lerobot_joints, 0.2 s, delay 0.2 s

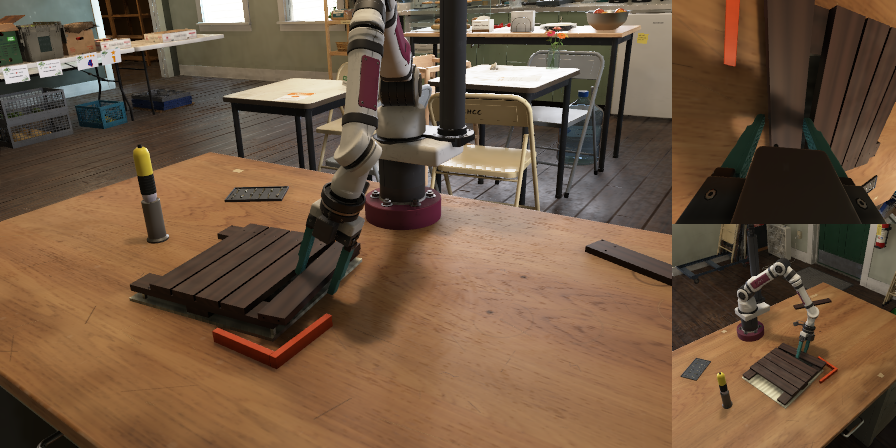R joints -24 44 104 -46 50 29, 384 71 38, 6 -37 -93, 13 -92 37, 56. Camera 1049 673 506, -71 -59 -38, -62 78 -7
{"j1.pos": -23.5, "j2.pos": 43.9, "j3.pos": 104.0, "j4.pos": -45.5, "j5.pos": 49.5, "j6.pos": 28.6, "grip.pos": 70}

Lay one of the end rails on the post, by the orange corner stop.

{"j1.pos": -18.9, "j2.pos": 40.8, "j3.pos": 106.6, "j4.pos": -34.7, "j5.pos": 42.8, "j6.pos": 17.5, "grip.pos": 70}
